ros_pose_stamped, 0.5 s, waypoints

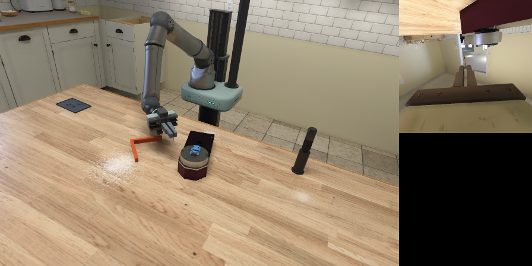R 685 209 129, 54 84 -4, -84 54 0, 6. Base. Camera 1331 615 617, -77 -36 -53, -47 88 8
pose: {position: {x: 0.6851, y: 0.2092, z: 0.1287}, orientation: {x: -0.344, y: 0.635, z: 0.332, w: 0.607}}
gripper: {position: 0.0059}
base: {forward: 0.0000, left: 0.0000, turn_left: 0.000}

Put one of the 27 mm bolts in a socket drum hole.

pose: {position: {x: 0.6888, y: 0.2458, z: 0.1186}, orientation: {x: -0.343, y: 0.599, z: 0.363, w: 0.626}}
gripper: {position: 0.0000}
base: {forward: 0.0000, left: 0.0001, turn_left: 0.000}
